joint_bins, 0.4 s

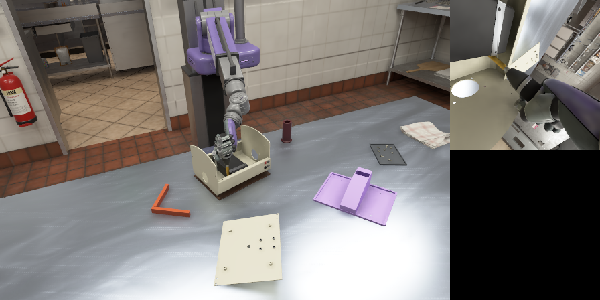R joints 11 73 130 -78 -30 -5, 756 -274 166, 17 -96 -24, 94 23 -26, 0, tips 36 66 101, 19 31 75, 5 29 74, -8 26 68, -20 29 64. Torso joints 692. Base. Camera 1576 -480 711, -81 26 -53, 34 94 -6

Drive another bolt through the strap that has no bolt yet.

128 128 128 128 128 128 0 129 128 128 128 128 128 128 127 128 128 128 127 128 128 128 128 128 128 128
